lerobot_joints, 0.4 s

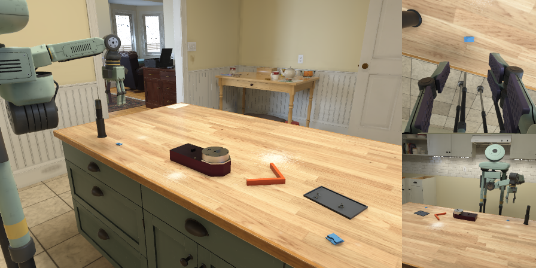R joints -84 107 78 99 70 102 -35, 629 260 975, -5 0 -100, 30 -95 -1, 56. Torso joints 620. Base. Camera 4 -860 1222, 69 65 -32, 68 -73 -1
{"j1.pos": -84.3, "j2.pos": 107.3, "j3.pos": 77.7, "j4.pos": 98.6, "j5.pos": 69.7, "j6.pos": 101.6, "j7.pos": -35.3, "grip.pos": 46, "t1.pos": 619.5, "forward.pos": 0.0, "left.pos": 0.0, "turn_left.pos": 0.0}

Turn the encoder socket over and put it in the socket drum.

{"j1.pos": -85.6, "j2.pos": 100.6, "j3.pos": 85.6, "j4.pos": 103.9, "j5.pos": 77.1, "j6.pos": 94.0, "j7.pos": -36.5, "grip.pos": 46, "t1.pos": 619.3, "forward.pos": 0.0, "left.pos": 0.0, "turn_left.pos": 0.0}
